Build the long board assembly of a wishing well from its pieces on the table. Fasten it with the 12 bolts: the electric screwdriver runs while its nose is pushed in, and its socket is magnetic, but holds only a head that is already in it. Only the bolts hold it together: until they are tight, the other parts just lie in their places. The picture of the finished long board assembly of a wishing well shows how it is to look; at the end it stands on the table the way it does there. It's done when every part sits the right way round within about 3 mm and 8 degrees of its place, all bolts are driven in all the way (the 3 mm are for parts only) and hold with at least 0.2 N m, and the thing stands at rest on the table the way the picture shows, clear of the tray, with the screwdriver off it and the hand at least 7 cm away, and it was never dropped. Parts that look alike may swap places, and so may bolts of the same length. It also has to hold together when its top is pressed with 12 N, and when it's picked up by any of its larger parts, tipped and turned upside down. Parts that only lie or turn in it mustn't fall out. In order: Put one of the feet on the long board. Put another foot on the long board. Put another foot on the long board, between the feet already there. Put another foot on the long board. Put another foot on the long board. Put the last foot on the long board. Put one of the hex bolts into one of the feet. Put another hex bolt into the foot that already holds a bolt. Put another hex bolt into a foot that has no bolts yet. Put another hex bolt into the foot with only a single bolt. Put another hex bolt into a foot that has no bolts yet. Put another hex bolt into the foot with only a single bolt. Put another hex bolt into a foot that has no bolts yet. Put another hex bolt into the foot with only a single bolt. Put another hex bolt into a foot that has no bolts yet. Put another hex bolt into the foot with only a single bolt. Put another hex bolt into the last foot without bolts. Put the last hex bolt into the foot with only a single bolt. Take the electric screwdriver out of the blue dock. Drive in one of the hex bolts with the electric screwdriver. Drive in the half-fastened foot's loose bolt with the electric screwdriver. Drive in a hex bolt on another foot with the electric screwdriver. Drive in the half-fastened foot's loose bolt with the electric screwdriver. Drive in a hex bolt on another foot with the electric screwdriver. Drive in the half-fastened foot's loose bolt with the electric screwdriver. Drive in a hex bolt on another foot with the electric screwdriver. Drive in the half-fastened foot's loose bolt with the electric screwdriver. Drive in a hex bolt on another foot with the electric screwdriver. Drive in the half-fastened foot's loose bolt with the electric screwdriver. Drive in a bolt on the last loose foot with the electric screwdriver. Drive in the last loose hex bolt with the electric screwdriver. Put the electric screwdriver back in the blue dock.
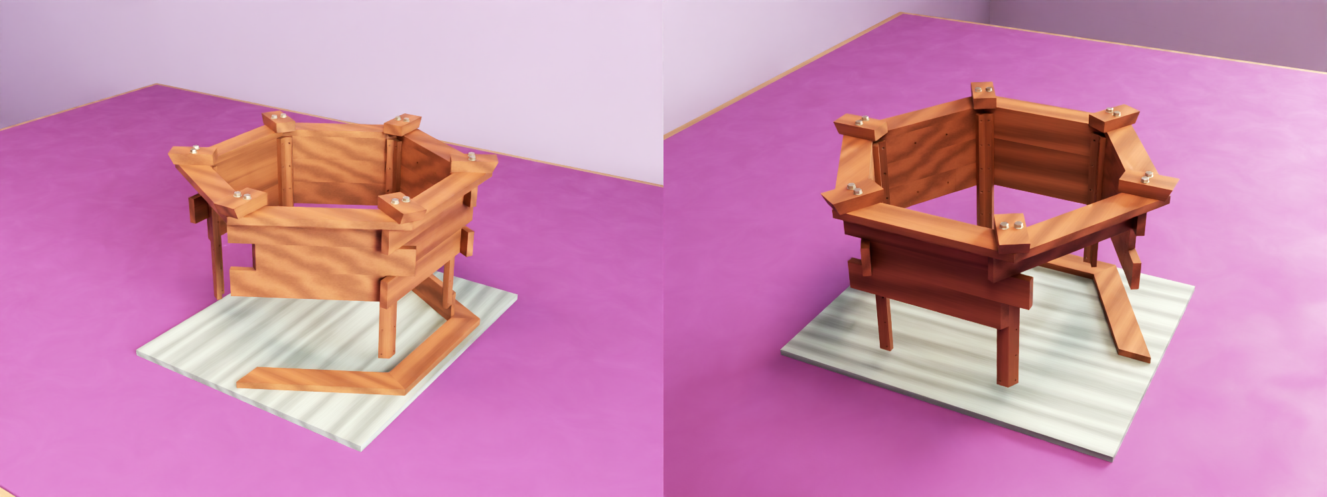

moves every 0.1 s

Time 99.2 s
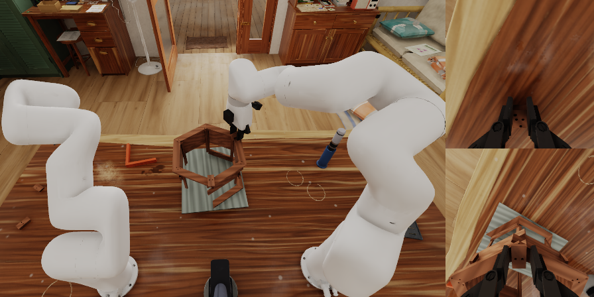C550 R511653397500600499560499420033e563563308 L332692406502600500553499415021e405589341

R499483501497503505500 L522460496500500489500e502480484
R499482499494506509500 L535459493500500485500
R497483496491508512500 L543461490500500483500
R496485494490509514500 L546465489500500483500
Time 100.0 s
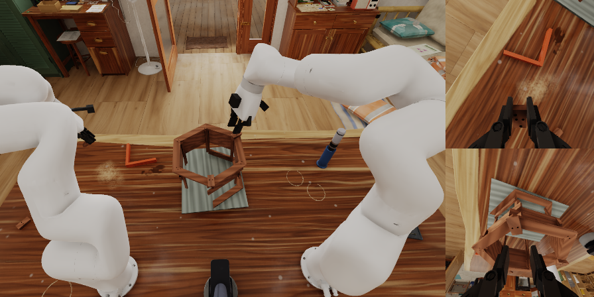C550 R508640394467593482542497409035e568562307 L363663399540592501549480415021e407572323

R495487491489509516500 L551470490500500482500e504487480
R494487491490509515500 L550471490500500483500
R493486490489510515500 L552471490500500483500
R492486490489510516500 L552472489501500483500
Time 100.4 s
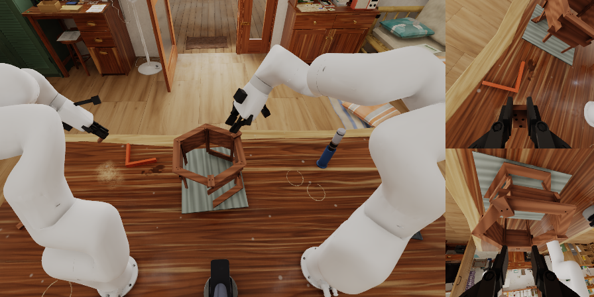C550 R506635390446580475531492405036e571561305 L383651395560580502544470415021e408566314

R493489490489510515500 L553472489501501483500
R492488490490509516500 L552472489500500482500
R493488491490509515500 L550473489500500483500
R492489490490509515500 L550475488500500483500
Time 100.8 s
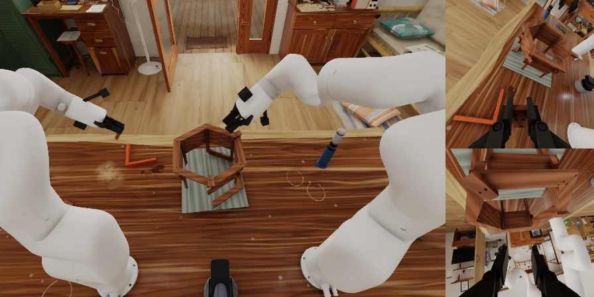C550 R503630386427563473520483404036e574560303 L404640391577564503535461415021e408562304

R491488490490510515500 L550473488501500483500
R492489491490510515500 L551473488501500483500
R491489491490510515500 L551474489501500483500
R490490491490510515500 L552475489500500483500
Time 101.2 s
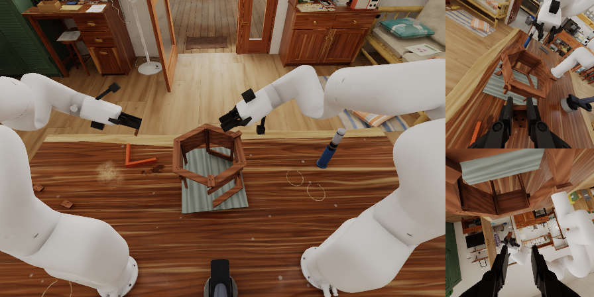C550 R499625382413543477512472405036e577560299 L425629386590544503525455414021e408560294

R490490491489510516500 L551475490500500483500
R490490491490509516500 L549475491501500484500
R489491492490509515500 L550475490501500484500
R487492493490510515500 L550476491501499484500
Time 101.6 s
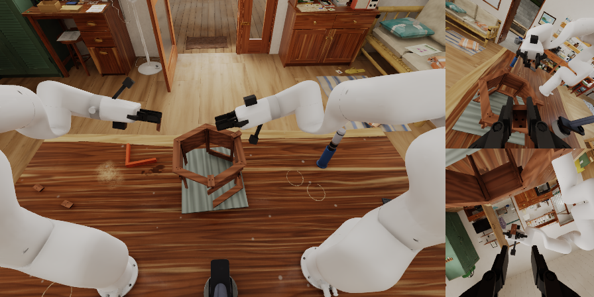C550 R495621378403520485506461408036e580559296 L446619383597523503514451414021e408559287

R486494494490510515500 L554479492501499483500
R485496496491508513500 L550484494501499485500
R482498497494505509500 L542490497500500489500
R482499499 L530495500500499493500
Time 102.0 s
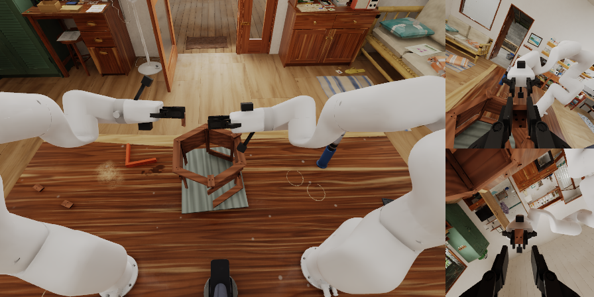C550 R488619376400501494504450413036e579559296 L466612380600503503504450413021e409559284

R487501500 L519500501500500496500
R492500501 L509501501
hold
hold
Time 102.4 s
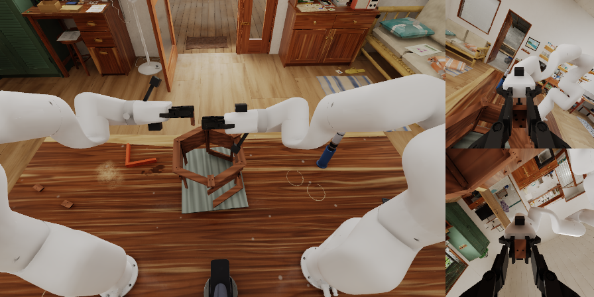C550 R485620376400501495504450413036e578559297 L471612380600499503503450413021e410559285

hold
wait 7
R499500500
R496500500500501500500
R492499499
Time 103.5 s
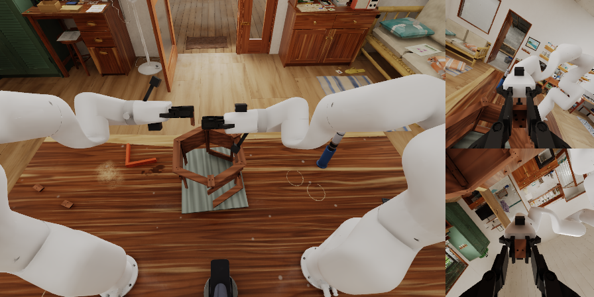C550 R484620377400501496503450413036e578559297 L471612380600499503503450413021e410559285

R486499499
R484499500500501500500
R484500499
R488499499
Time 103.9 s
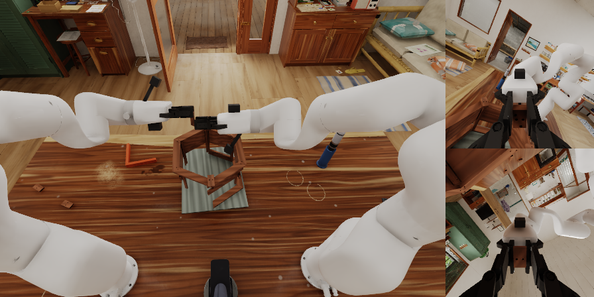C550 R478619376400501496503450413036e576559298 L471612380600499503503450413021e410559285

R493500500
R496500500
hold
hold
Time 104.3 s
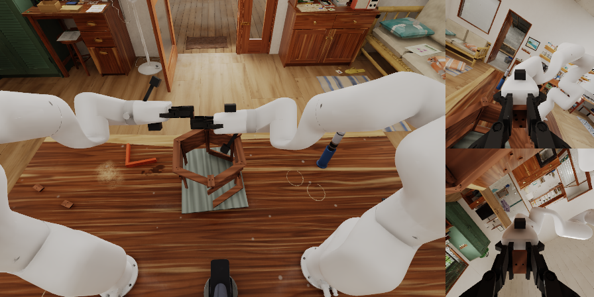C550 R476619376400501496503450413036e575559298 L471612380600499503503450413021e410559285

R500500500500500500464
hold
hold
hold
hold
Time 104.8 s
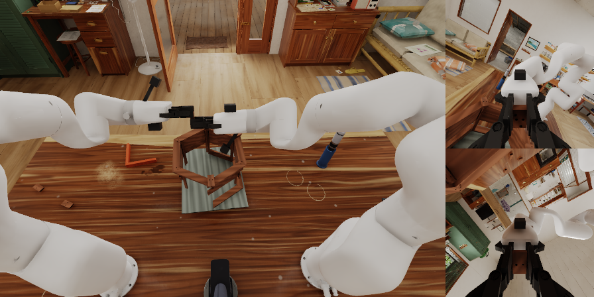C550 R476619376400501496503450413021e575559298 L471612380600499503503450413021e410559285

hold
hold
hold
hold
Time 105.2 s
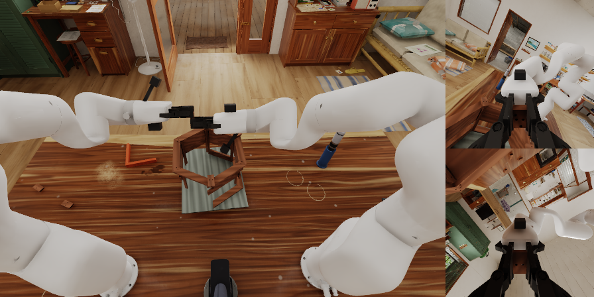C550 R476619376400501496503450413021e575559298 L471612380600499503503450413021e410559285

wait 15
L500500501500499500515
hold
R500500500
L500500500
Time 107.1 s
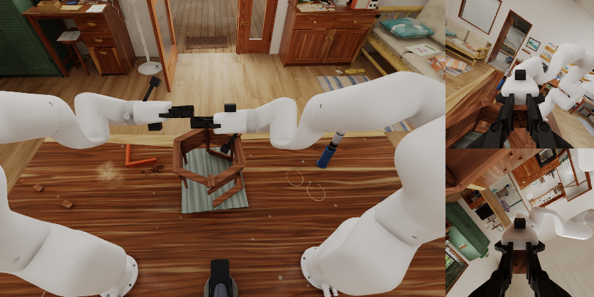C550 R476619376400501496503450413021e575559298 L471612381600499504503450414029e410559285

hold
hold
L498500500
L494500499
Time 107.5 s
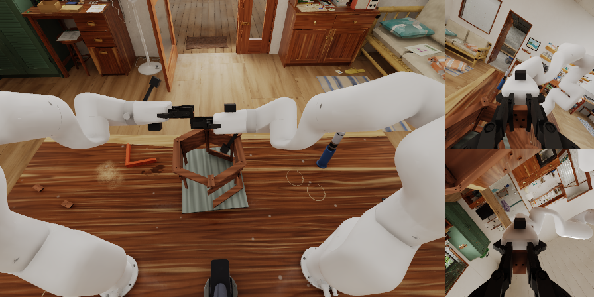C550 R476619376400501496503450413021e575559298 L471612380600499504503450413036e410559285

L487501499
L478501499500500501500
R501501500500500499500 L466503497499500504500
R503502499500500497500 L454506493498498509500
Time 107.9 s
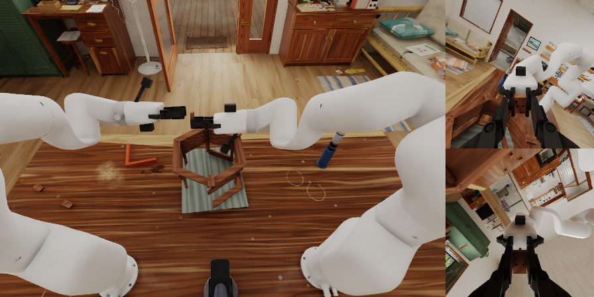C550 R476619376400501496503450413021e575559298 L462612380600502504505450414036e409559284

R506504498501500493500 L449511489497497513500e489501479
R511507496501500488500 L448515487496497514500
R515510494501499484500 L448518485495497515500
R518511493501499481500 L445519484495497516500
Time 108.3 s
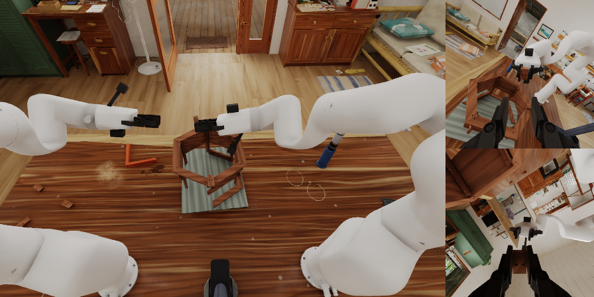C550 R480622374401516496496451413021e580559294 L441618374597520509519447417036e405560275

R519511493501499480500 L448519483496498515500
R520510494502499479500 L448520481496498515500
R520511493502499479500 L447520480496497516500
R519510494502499479500 L446522480496497516500
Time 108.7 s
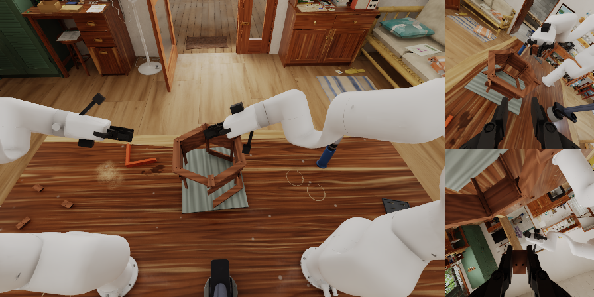C550 R488626372410542495484456412021e585559287 L420626367591540511533448421036e405560270

R520511494501500479500e511502487 L447522481496497515500
R520511493501499479500 L448523481495497515500
R520511493501499479500 L449523481495497516500
R521512493502499479500 L446524480495497516500
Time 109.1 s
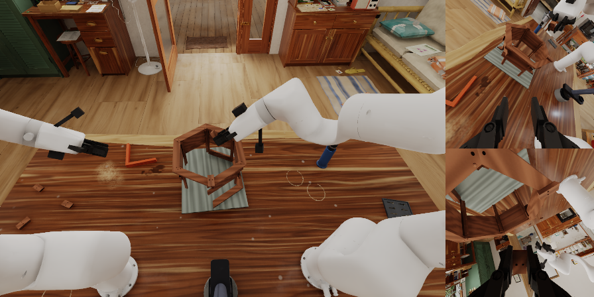C550 R497631369426567496473464411021e589560281 L398635358580559513548452427036e406560269

R521512494502499479500 L448524481496497515500
R521512494501499479500 L448524482496497515500
R520512494501499479500 L449524482496497516500
R519512494501499480500 L449524481495497516500
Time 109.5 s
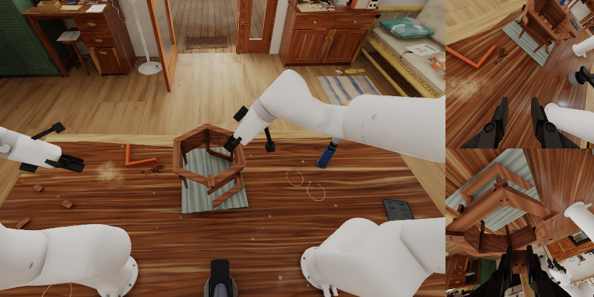C550 R506635367448585497465476410021e588560278 L377645350565575512560459431036e406560271

R519513494501499480500 L447524480495497516500
R519513494501499479500 L447525479495497515500
R517515494501499479500 L448524479496497515500
R516518494501499479500 L449525479496497515500
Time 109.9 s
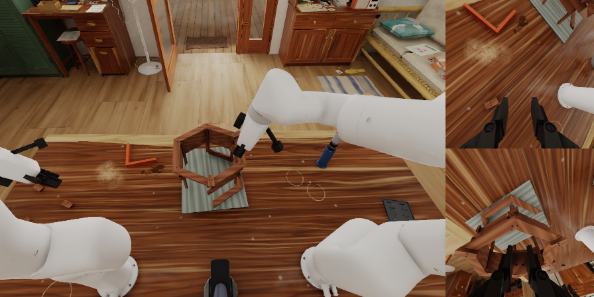C550 R513641365473596499461488409021e585560277 L356654342548587510571468437036e405560276

R514520495501499480500 L449526480496497516500
R509519496501499482500 L451528481496497516500
R504516498500499486500 L452529482496497516500
R502513498 L453530481496496516500
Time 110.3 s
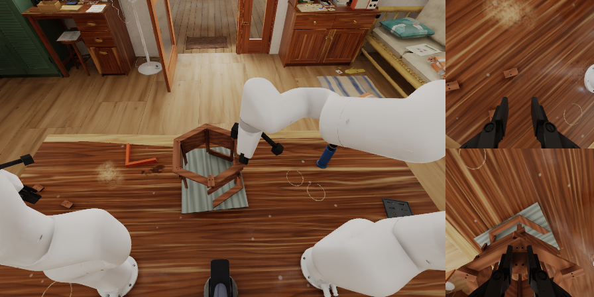C550 R517648363498600500461499408021e581559281 L336665333529596507579480442036e403560283

R501508499500500498500 L453532482496496516500
L453535481496496516500
R499501500 L458538484496497515500
L470537489497498513500
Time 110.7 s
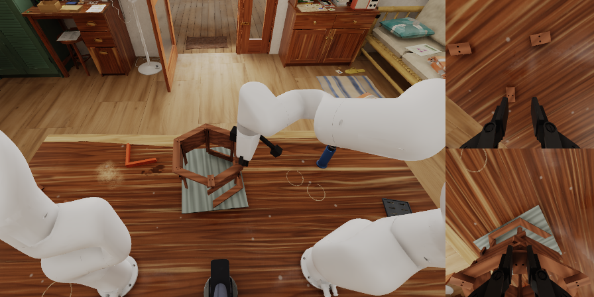C550 R517650363500600500461500408021e580559281 L317679326509600502584494447036e398562297

L482532494498498509500
L492521498499499505500
L497511499
hold
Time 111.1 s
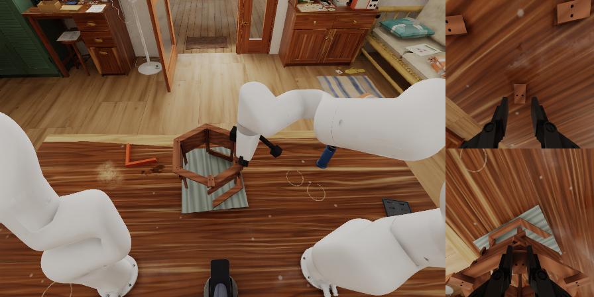C550 R517650363500600500461500408021e580559281 L313688324501600500585499448036e395565305

hold
hold
hold
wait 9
R500501500
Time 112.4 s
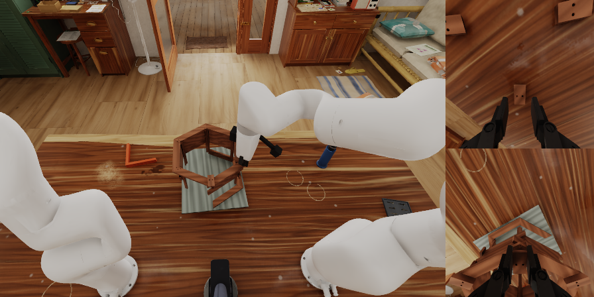C550 R517650363500600500461500408021e580559281 L313688324501600500585499448036e395565305

R500502500
R500503500
R500504500
R500505500
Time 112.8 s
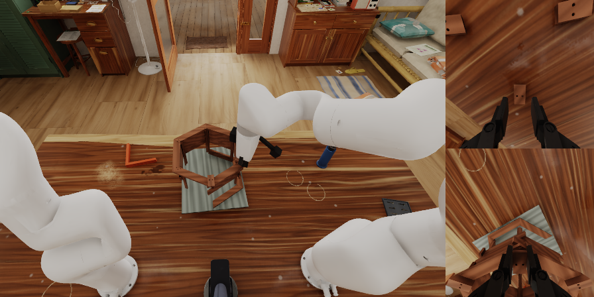C550 R517651363500600500461500408021e580559282 L313688324501600500585499448036e395565305

R500506500
R500505500
R500504500
R500500500
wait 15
R501500499
R501501499
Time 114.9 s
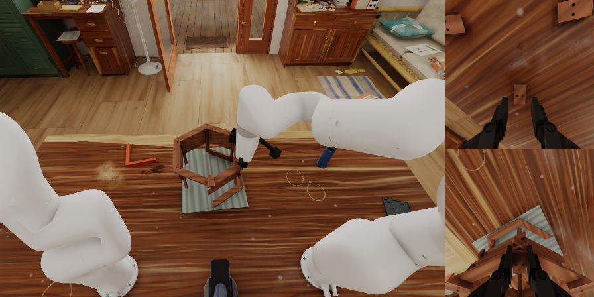C550 R517652363500600500461500408021e580559282 L313688324501600500585499448036e395565305

R501503499
R501504500
hold
hold
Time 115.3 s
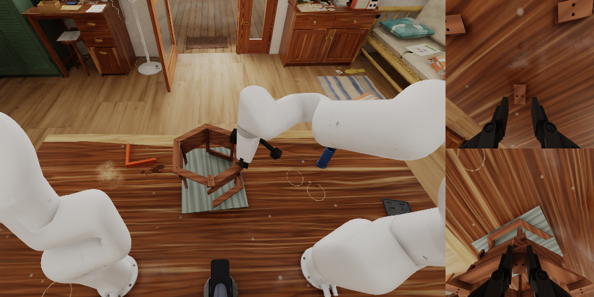C550 R518653363499600500461500408021e580559282 L313688324501600500585499448036e395565305

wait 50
L500501500
L500504500
L500508500
L499513500
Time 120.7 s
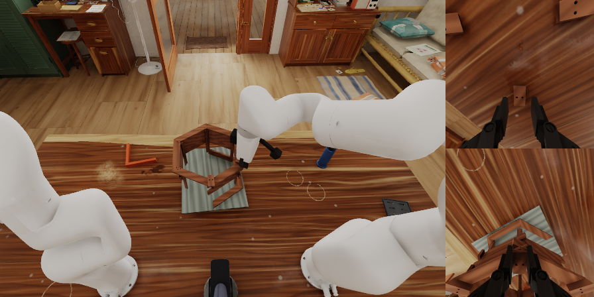C550 R518653363499600500461500408021e580559282 L313690324501600500585499448036e394566306

L499515499
L500515499
L501510500
L501508500
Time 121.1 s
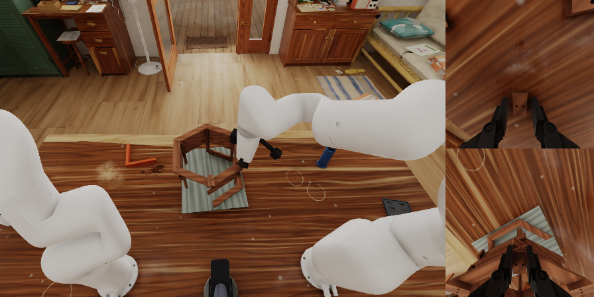C550 R518653363499600500461500408021e580559282 L313696324501600500585499448036e392568310

L500504500
hold
hold
L499500500500501500464
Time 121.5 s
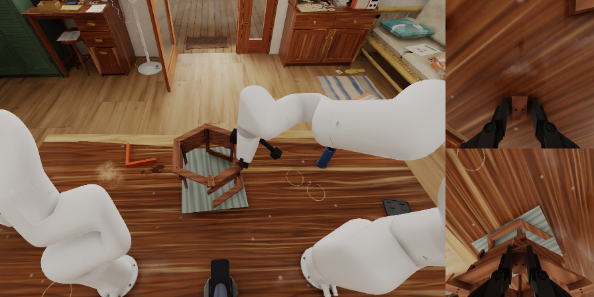C550 R518653363499600500461500408021e580559282 L313697324501600500585499448036e391568311

hold
L500500500500500500500
hold
hold
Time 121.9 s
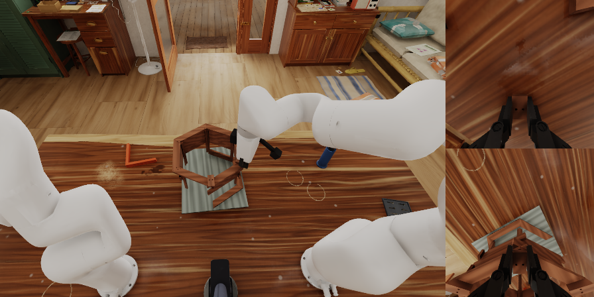C550 R518653363499600500461500408021e580559282 L313697324501600500585499448021e391568311

hold
L500500500
hold
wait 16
R500503500500500499514
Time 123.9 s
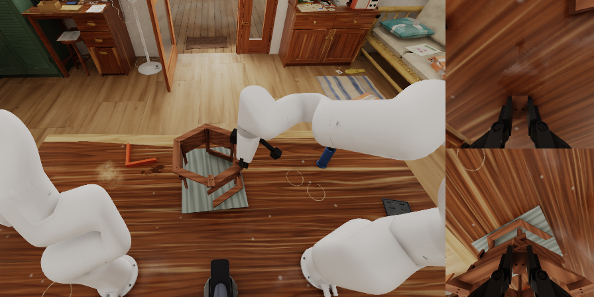C550 R518653363499600500461500408021e580559282 L313697324501600500585499448021e391568311

R500503500500500499512
hold
hold
hold
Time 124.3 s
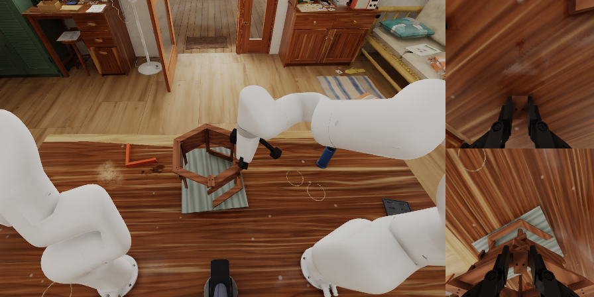C550 R518653363500600500461500408033e580559282 L313697324501600500585499448021e391568311

R500502499
R500502499500500500500
R500499499 L500497500
R500495499 L500494500
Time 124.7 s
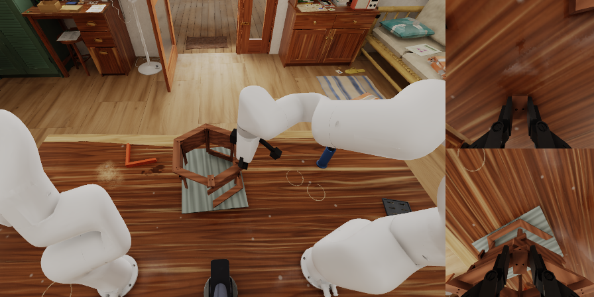C550 R518653363500600500460500408033e580559282 L313696324501600500585499448021e391568310

R505485501 L500485502500499500500
R513475504500499499500 L502475504500497500500
R529476509500498499500 L510466514500493500500
R544484511499498498500 L523465524500488499500
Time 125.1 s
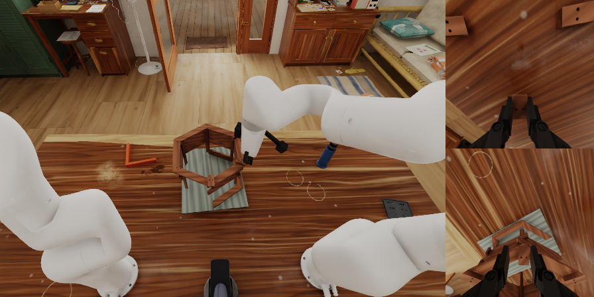C550 R523645364501600501462501407033e582560278 L314687326500600500588500452021e396564304

R555494513499498498500 L532469533499485499500
R555500511499497498476 L534474532499484499500
R557503511499497498500 L536476535500484500500
R556505510499498498500 L538478535500484500500
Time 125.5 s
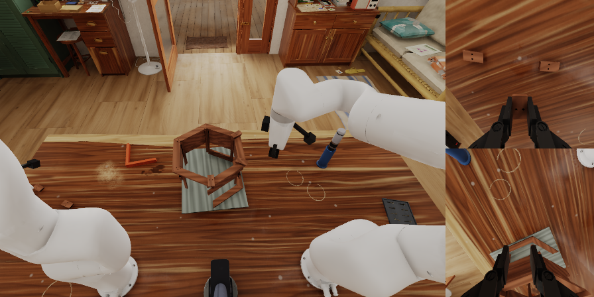C550 R546644369503600499465500406031e585561273 L327676339500600500596500472021e403560289

R555505507500498498500 L540478535500484499500
R556507504500498497500e506503492 L542479535500484499500
R553508501500497497500 L541481533500484499500
R555510500499497497500 L544481533500484500500
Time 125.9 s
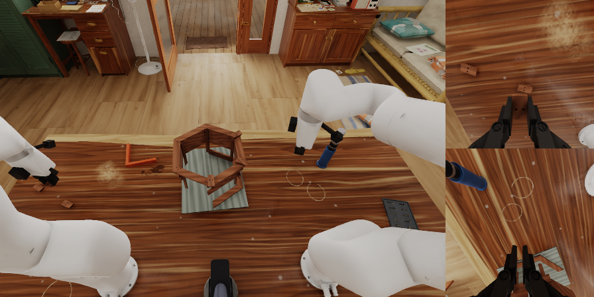C550 R568647371506600499468500405008e587562270 L344667354501600500600499495021e405559280

R554510498499497498500 L542483530500484500500
R556512495499498498500 L544484531500484499500
R555513493500498498500 L545484529500483499500
R554513493500498497500 L546482528500484500500
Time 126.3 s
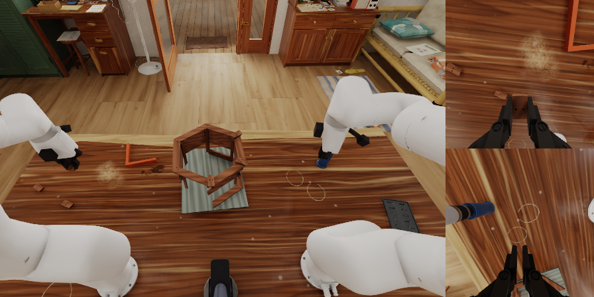C550 R591652370508600497472500404008e587562268 L362660366501600500598499518021e407559278

R554513492500498497500 L548483527500484500500
R552512491500497497500e502500500 L549486525500484499500
R552514489500497498500 L550486524500484499500
R551516488500497498500 L550486521500484500500
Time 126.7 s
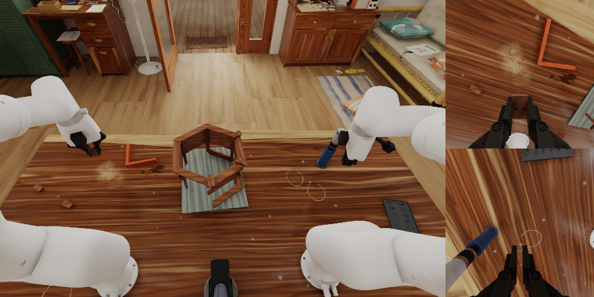C550 R612657366511599498476500403008e587562268 L382654376501600500592499540021e408559279

R551520485499498498500 L551487520500484500500
R550520484499498497500 L552488518500484500500
R551521481500497497500 L553488516500484500500
R550520478500497497500 L554488514500484500500
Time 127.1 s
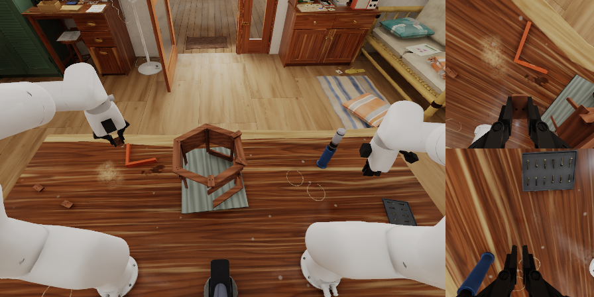C550 R633665360513599497480500402008e586561273 L403649384500600500580500559021e411559281

R549521476500498498500 L554489512500484499500
R547522478500498497500 L555491510500484499500
R546525477500498497500 L555493507500484500500
R543526478500497497500 L555495505500484500500
